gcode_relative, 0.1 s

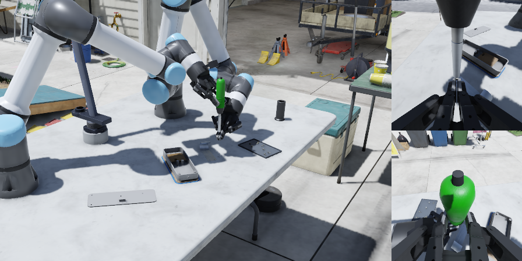R 463 176 228, 78 -11 -62, -14 -99 0, 31. L 474 194 85, 12 -85 -51, -99 -14 0, 2. Camera 1243 -1134 758, -51 76 -40, 83 56 2

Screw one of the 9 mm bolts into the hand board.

T1 G91 G1 X-0.3 Y-0.7 Z-0.8 A0.0 B0.0 C0.0 S21.7
T2 G91 G1 X0.0 Y0.0 Z0.0 A0.0 B0.0 C0.0 S0.0
